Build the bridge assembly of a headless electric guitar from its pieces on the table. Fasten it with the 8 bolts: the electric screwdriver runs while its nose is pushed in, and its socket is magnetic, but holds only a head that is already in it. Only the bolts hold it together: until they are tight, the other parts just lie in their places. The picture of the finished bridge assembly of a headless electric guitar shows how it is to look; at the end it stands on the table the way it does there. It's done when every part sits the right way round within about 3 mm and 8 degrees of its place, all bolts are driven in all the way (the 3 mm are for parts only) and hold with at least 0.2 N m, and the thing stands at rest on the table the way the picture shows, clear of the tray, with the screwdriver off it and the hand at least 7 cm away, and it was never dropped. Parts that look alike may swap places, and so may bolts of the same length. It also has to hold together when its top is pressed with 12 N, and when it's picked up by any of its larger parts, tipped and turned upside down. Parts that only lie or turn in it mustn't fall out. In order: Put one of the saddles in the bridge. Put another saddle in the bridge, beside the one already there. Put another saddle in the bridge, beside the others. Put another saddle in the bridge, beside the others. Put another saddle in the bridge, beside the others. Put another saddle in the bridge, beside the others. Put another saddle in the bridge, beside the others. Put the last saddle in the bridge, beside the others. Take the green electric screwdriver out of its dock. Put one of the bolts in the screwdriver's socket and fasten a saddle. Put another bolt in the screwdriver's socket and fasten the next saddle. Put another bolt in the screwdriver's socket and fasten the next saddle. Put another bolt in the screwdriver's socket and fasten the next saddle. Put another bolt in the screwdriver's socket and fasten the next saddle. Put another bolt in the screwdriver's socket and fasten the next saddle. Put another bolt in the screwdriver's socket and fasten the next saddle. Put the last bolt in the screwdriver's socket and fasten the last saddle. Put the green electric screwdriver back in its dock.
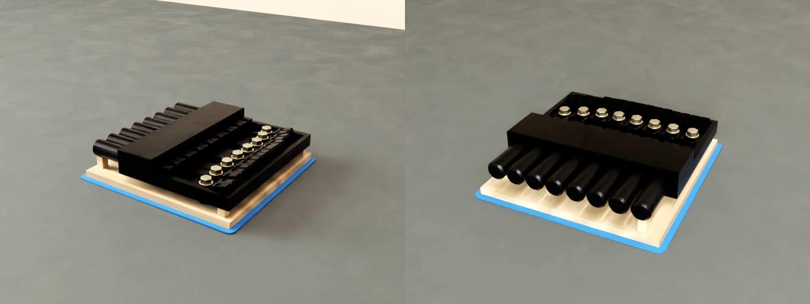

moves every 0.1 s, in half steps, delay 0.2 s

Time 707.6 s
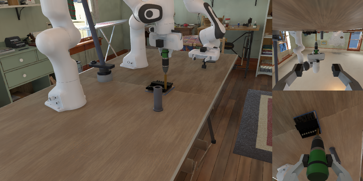C523 R536571527501600502565500424035e434459507 L599599602440522423579500438060e565489658

R500500500
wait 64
R500498500
R500488500
R500472500
R500446496
R499430487
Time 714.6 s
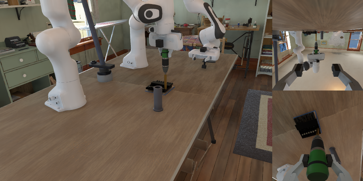C523 R535569527502600502565500424035e433459508 L599599602440522423579500438060e565489658

R499422468
R498420450
R491424435e456494496
R486428427
R480434421
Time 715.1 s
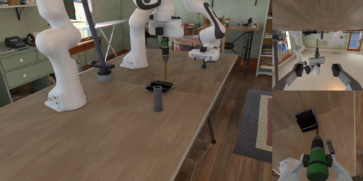C523 R535551519502600502565500424035e421457510 L599599602440522423579500438060e565489658

R476440418
R472452414
R469462414
R465472411
R464482410
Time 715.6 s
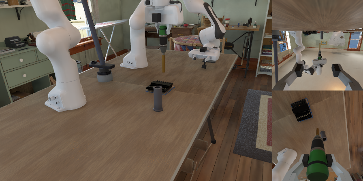C523 R529536498502600502565500424035e411456509 L599599602440522423579500438060e565489658

R471508424
R480534447
R489548474
R497548490
R499548498
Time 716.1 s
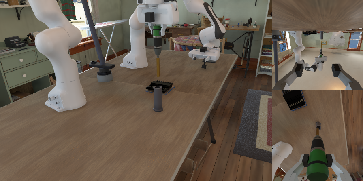C523 R521538479502600502565500424035e408456508 L599599602440522423579500438060e565489658

R497550499
R500556500
R503564501
R502568499
R500562500
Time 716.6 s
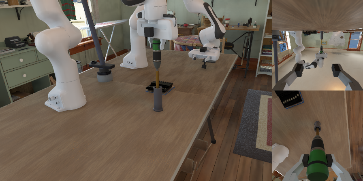C523 R521552478502600502565500424035e414456506 L599599602440522423579500438060e565489658

R500554500
R500544500
R500532500
R498522501
R498514501
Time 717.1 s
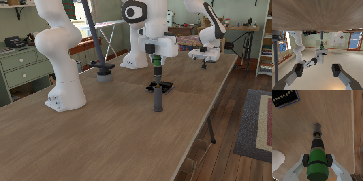C523 R521568478502600502565500424035e422457503 L599599602440522423579500438060e565489658

R498510501
R500506500
R500506500
R500506500
R498506501
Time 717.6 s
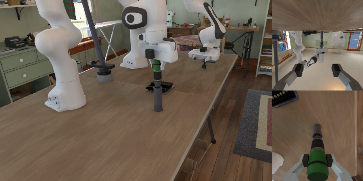C523 R521571478502600502565500424035e424457503 L599599602440522423579500438060e565489658

R498504501
R500504500
R500504500
R500504500
R501502502
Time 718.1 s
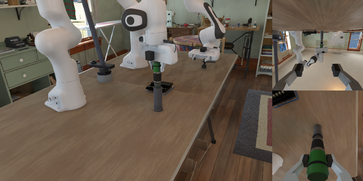C523 R521573478502600502565500424035e425457502 L599599602440522423579500438060e565489658

R501502502
hold
hold
hold
hold
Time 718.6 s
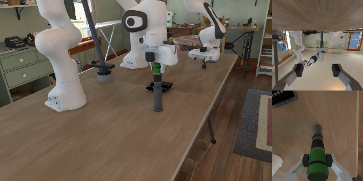C523 R521574479502600502565500424035e425457502 L599599602440522423579500438060e565489658

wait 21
R500498500502500499525
hold
hold
hold
hold
hold
R500498500
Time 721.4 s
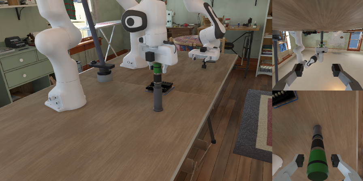C523 R521574479502600502565500424060e425457502 L599599602440522423579500438060e565489658

R497486499
R497472499
R498454501
R499444503
R499436503
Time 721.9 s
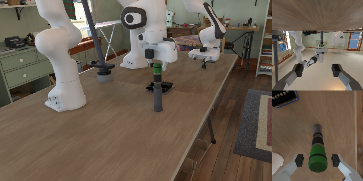C523 R521568479502600502565500424060e421457504 L599599602440522423579500438060e565489658

R498438501
R502442499
R501454497
R502468499
R502482499
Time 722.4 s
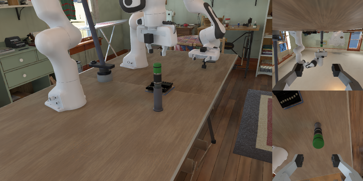C523 R521553479503600502565500424060e413456507 L599599602440522423579500438060e565489658

hold
R502498499
hold
R500500500
hold
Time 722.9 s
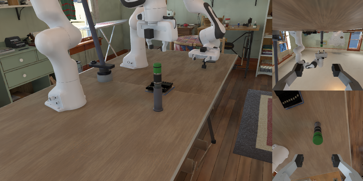C523 R521550479502600502565500424060e412456507 L599599602440522423579500438060e565489658

hold
hold
hold
hold
hold
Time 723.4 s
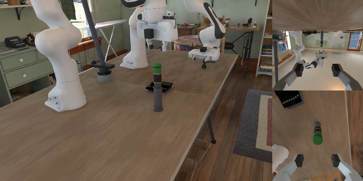C523 R521551479502600502565500424060e412456507 L599599602440522423579500438060e565489658

done
